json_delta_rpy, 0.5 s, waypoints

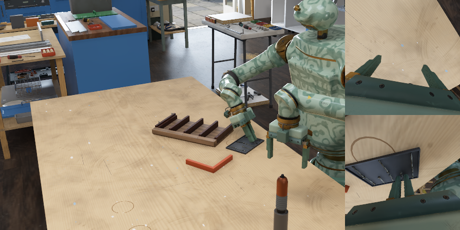R 377 -75 783, -26 43 -87, -86 -52 0, 10. L 472 330 902, 0 0 -100, -50 86 0, 110. Base. Camera 1199 1435 1598, -28 -88 -38, -94 32 -6

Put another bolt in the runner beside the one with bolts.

{"right": {"position": {"x": 0.7, "y": -0.1, "z": -6.7}, "rotation": {"roll": 0.0, "pitch": 0.1, "yaw": -0.6}}, "left": {"rotation": {"roll": -0.1, "pitch": 0.0, "yaw": 0.0}}, "base": {"forward": 0.0, "left": -0.2, "turn_left": 0.0}}
